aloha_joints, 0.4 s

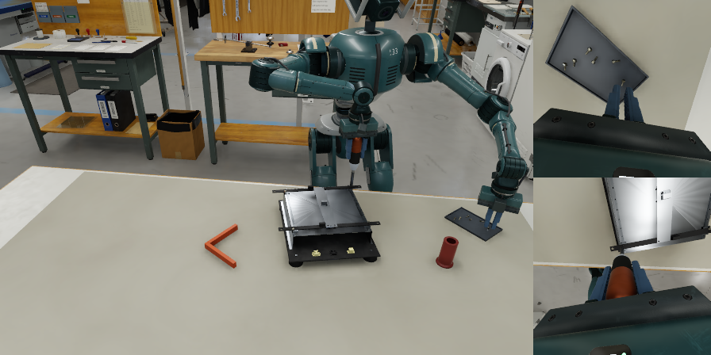R joints 101 40 -103 121 -85 80 79, 368 -126 213, -1 0 -100, 0 -100 0, 34. L joints 61 34 -72 61 68 -80 -10, 561 278 34, 0 0 -100, 58 82 0, 10. Torso joints 412. Base. Camera 1438 -528 822, -84 9 -53, 11 99 -2
[1.065, 0.590, -1.251, 1.060, 1.194, -1.391, -0.177, 0.09, 1.756, 0.700, -1.799, 2.105, -1.490, 1.404, 1.378, 0.31, 0.412, 0.000, 0.000, 0.000]

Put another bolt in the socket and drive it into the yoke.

[1.066, 0.588, -1.251, 1.057, 1.194, -1.392, -0.178, 0.09, 1.747, 0.706, -1.803, 2.107, -1.503, 1.392, 1.377, 0.00, 0.412, 0.000, 0.000, 0.000]
